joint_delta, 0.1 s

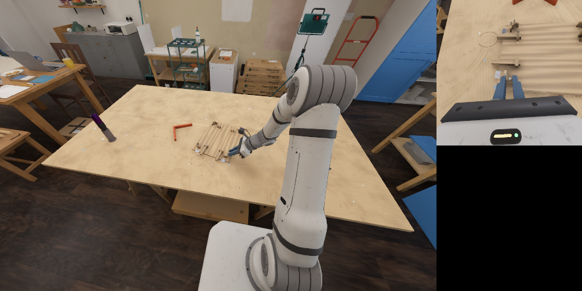R joints -4 33 121 72 46 38, 517 188 50, 5 69 -72, 100 -9 -1, 13. Torso joints 405. Base. Head 10 48. Camera 1 164 675, 66 12 -74, 18 -98 0

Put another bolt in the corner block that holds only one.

R478478493435459582500 B500500500
